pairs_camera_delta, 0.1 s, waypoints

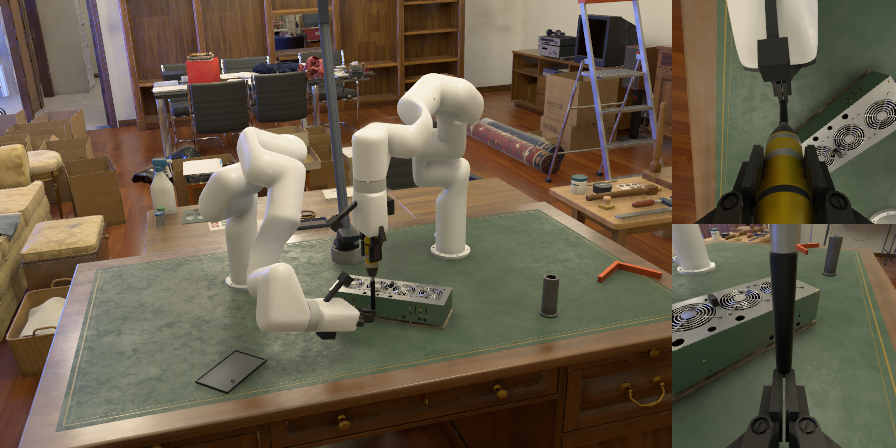R 71 223 1592, 84 8 54, 50 29 -82, 2. L 83 59 1542, 4 93 36, -41 -31 86, 32. Camera 856, -5 -93 -36

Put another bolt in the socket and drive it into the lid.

R: position x=-1 y=+1 z=+1 rotation rx=-0.1 ry=+0.0 rz=+0.1 grip=+14 | L: position x=+0 y=-1 z=+0 rotation rx=-0.3 ry=-0.5 rz=-0.1 grip=-32
